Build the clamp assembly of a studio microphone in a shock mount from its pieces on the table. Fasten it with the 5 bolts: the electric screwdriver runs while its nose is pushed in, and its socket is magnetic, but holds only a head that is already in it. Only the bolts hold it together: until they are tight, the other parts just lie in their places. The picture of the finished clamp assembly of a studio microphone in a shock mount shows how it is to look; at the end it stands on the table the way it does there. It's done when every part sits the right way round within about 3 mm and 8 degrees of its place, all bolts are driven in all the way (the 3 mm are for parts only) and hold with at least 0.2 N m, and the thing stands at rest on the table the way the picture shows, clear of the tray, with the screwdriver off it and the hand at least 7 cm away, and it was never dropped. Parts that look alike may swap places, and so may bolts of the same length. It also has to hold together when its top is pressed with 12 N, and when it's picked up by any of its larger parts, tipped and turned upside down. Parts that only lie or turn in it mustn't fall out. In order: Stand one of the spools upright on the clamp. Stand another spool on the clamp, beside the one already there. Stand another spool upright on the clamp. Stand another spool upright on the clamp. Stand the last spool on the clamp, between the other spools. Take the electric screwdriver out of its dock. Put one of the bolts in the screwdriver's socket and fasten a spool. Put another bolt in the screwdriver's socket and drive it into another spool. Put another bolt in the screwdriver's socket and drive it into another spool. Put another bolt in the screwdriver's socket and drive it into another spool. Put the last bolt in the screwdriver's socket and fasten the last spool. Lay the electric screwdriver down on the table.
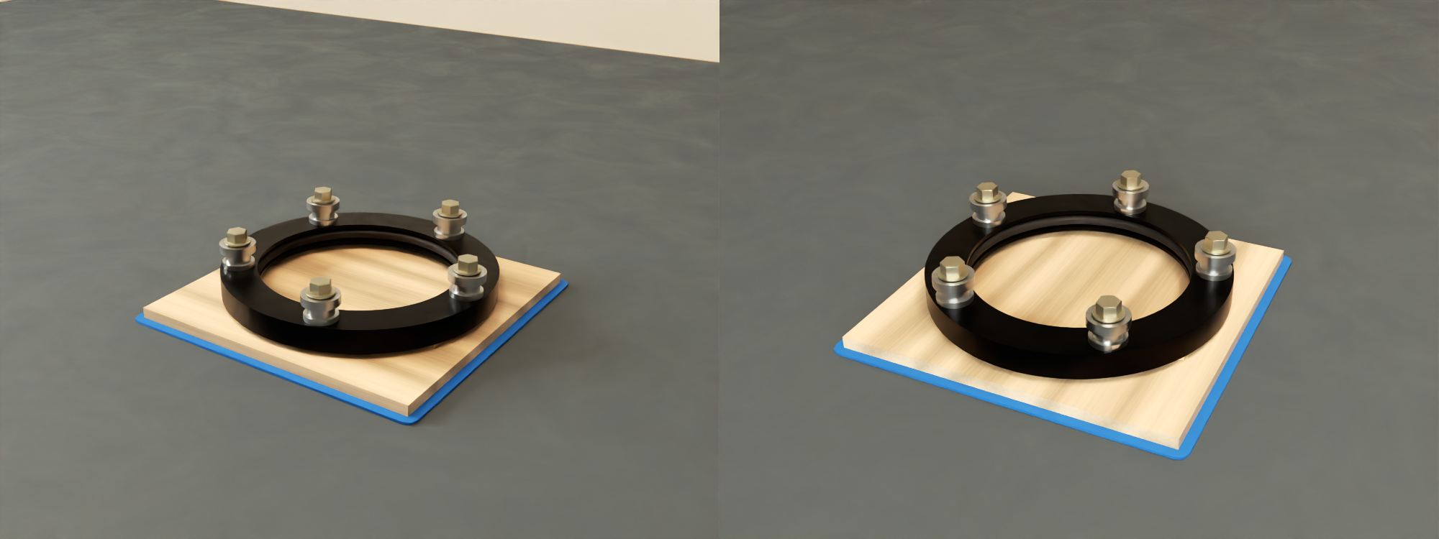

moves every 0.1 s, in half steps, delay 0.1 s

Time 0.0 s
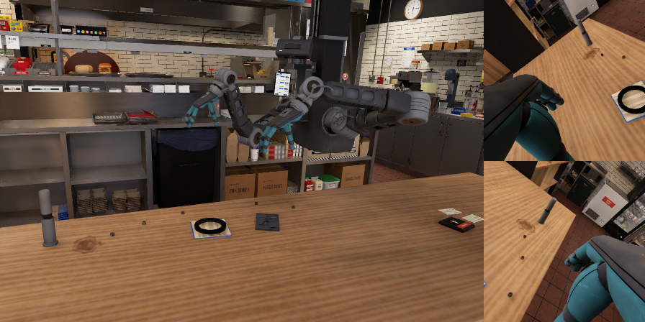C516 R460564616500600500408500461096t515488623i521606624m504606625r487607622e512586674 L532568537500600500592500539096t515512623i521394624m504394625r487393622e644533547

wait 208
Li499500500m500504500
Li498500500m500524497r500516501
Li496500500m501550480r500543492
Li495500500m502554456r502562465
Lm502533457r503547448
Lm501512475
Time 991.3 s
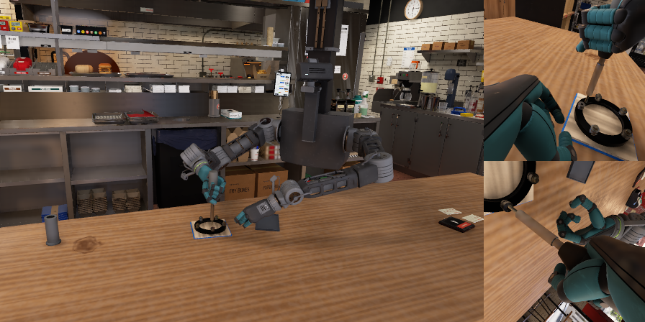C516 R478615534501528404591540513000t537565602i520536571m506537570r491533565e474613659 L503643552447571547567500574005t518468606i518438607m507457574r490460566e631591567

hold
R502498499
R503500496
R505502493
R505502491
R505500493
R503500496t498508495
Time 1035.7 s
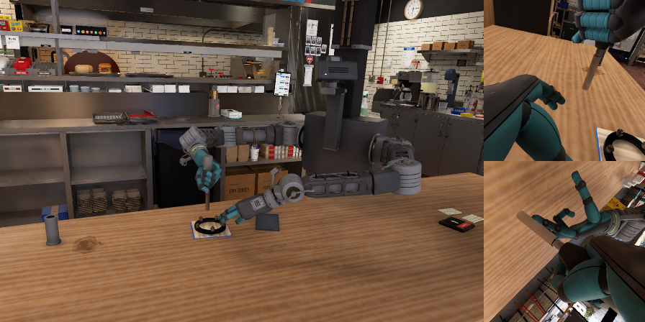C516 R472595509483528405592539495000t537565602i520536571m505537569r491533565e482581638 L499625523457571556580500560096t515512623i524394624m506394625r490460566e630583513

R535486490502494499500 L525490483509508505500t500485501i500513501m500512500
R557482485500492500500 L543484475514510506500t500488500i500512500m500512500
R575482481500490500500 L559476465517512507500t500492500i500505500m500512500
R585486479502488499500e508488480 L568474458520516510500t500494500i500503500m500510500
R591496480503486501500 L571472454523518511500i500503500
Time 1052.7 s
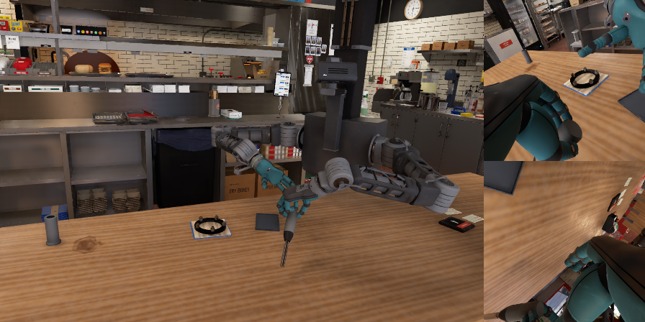C516 R536610545519528406587540529096t515488623i521605624m504606625r487607622e477587666 L545619514495596527597512478027t515474624i523433625m506433626r490457556e656594510

L502550495466514503500
L501556493467514505500
R500500500 L500562491467514505500
L500564491469514504500e508510503
L498562492470512503500
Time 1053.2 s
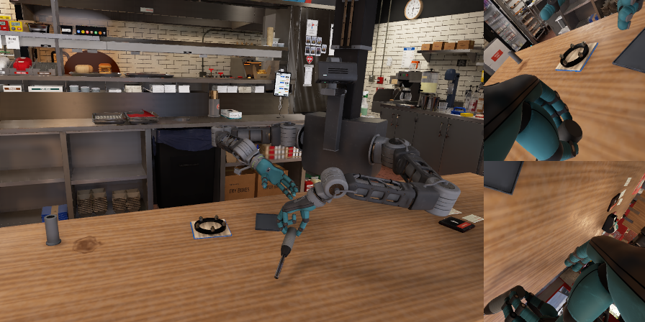C516 R536610545519528406587540529096t515488623i521605624m504606625r487607622e477586666 L545634511493600497593506463026t515474624i523433625m506433626r490457556e658598510

L499552494477510502500
L497538499484508503500
L497518499490504503500
hold
hold
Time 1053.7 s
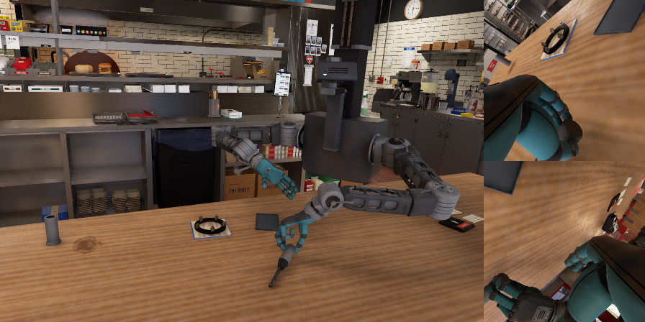C516 R536610545519528406587540529096t515488623i521605624m504606625r487607622e477586666 L545646510489597479589500455026t516474624i523433625m506433626r490457556e659600511

hold
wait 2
L499502498
L497504499
L498508501
L500510500
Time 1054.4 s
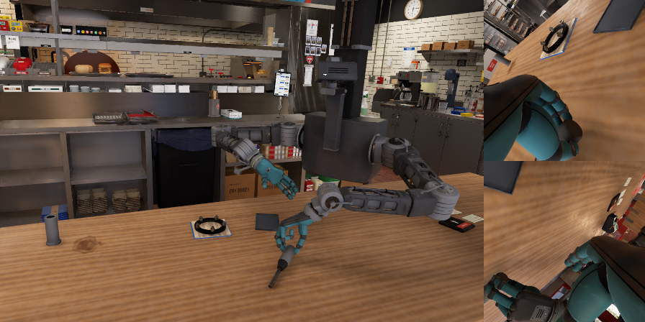C516 R536610545519528406587540529096t515488623i521605624m504606625r487607622e477586666 L544647509489597479589500455026t516474624i523433625m506433626r490457556e659601511

L499510498
L499508498t503464485
L499510498
L499510498
L500508500
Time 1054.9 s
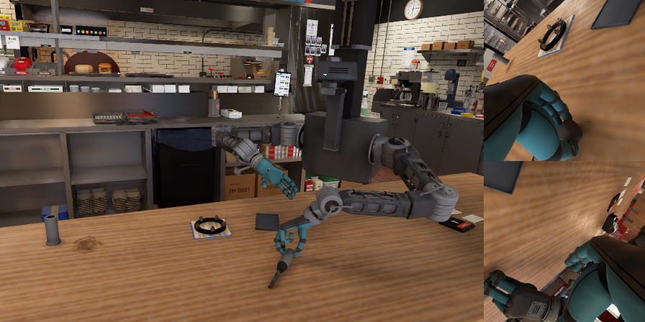C516 R536610545519528406587540529096t515488623i521605624m504606625r487607622e477586666 L544650509489597479589500455026t516475624i523433625m506433625r490457556e659602512

L500508500
L500508500
L500508500
Lt502464485
L500498500500500500500
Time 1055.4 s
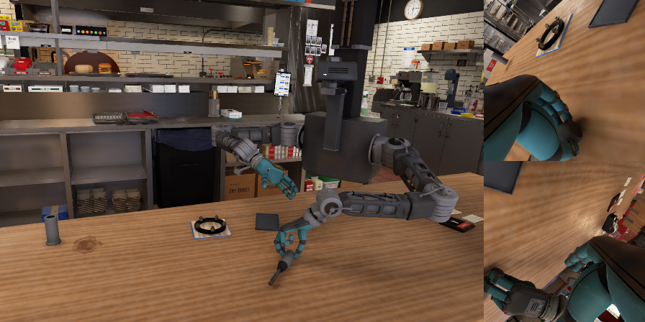C516 R536610545519528406587540529096t515488623i521605624m504606625r487607622e477586666 L544651510489597479589500455026t516475624i523433625m506434625r490457556e659603512

hold
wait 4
Lm500516494
L500502500t501471490i499514496m500513495
L500502500502500499500t500488498i500506499m500505499
Lt500501500i500499500m499499500
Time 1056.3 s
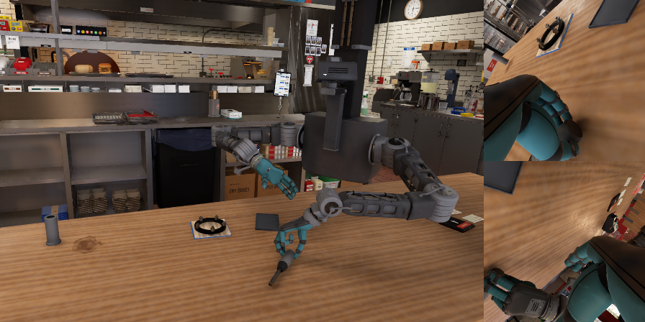C516 R536610545519528406587540529096t515488623i521605624m504606625r487607622e477586666 L544651510489597479589500455027t516475624i524432625m507434625r490457556e659603512

Lt500503500i499497500m499497500
Lt500504499i499495500m500495500
Lt500515499i500484500m500484500r500502504
L500500500t499515500i500486500m500485500r500501505
Lt499510500r500501505
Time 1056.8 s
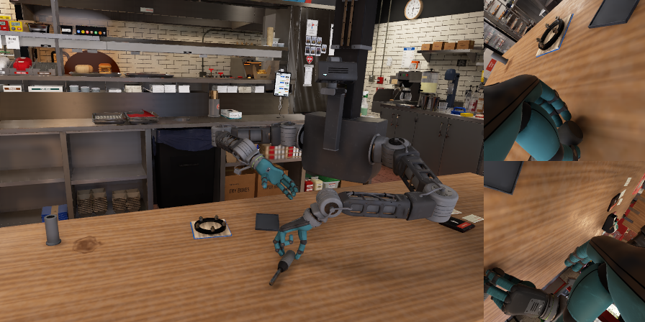C516 R536610545519528406587540529096t515488623i521605624m504606625r487607622e477586666 L544651510490597480589500455042t516482624i523425626m506426625r490457557e659603512

Lt499502500i500498500r500501505
Lr500501505
Lr500501504
Lm501500500
hold
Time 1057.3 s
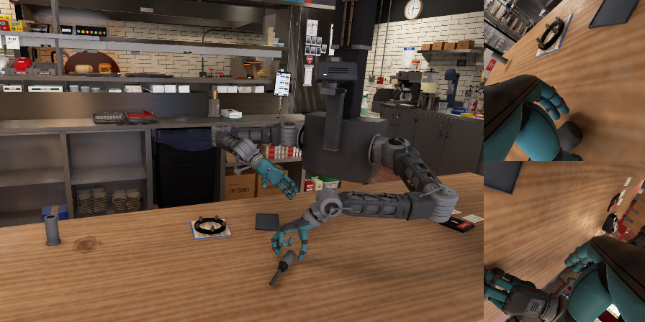C516 R536610545519528406587540529096t515488623i521605624m504606625r487607622e477586666 L544651510490597480589500455060t515491624i523416626m506415625r490459565e659603512

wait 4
L500496500
L500490500
L498480501
L498468501
L499460498
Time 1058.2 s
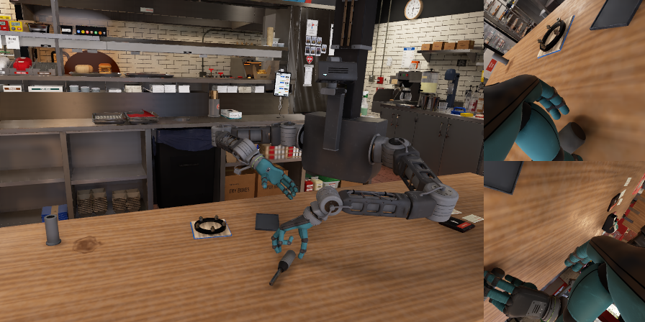C516 R536610545519528406587540529096t515488623i521605624m504606625r487607622e477586666 L544649510490597480589500455060t515491624i523416626m507415625r490460566e659602512

L500458496
L501464497
L500476500
L501488502
hold
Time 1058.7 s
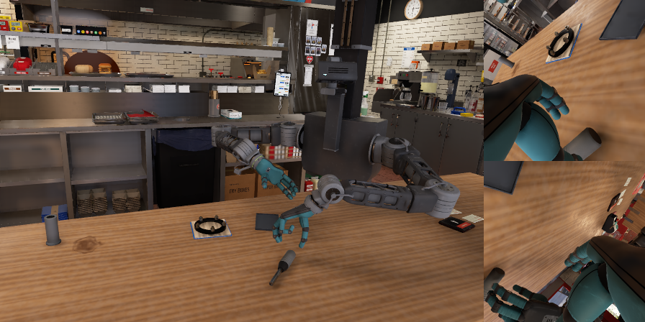C516 R536610545519528406587540529096t515488623i521605624m504606625r487607622e477586666 L544639509489597480589500455060t515491624i523416626m507415625r490460566e659599511

hold
hold
hold
hold
hold
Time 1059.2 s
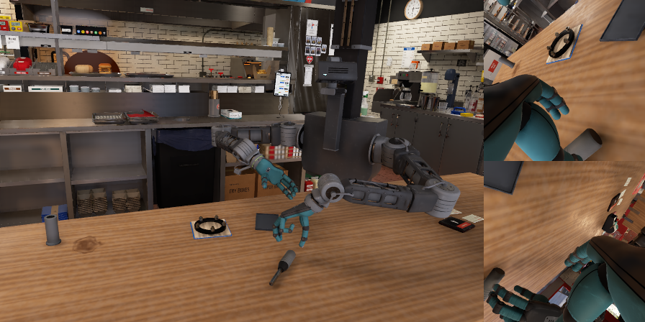C516 R536610545519528406587540529096t515488623i521605624m504606625r487607622e477586666 L544639509490597480589500455060t515491624i523416626m507415625r490460566e659598511

hold
hold
hold
hold
hold
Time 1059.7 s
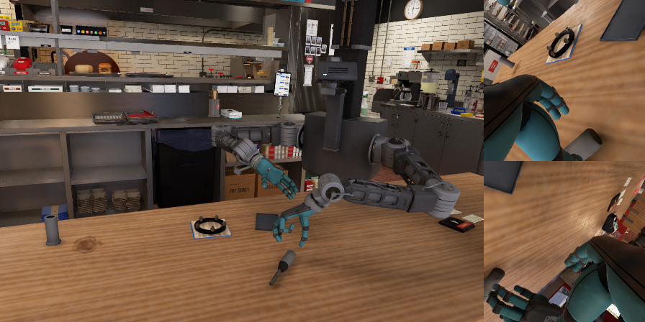C516 R536610545519528406587540529096t515488623i521605624m504606625r487607622e477586666 L544639509490597480589500455060t515491624i523416626m507415625r490460566e659598511

done
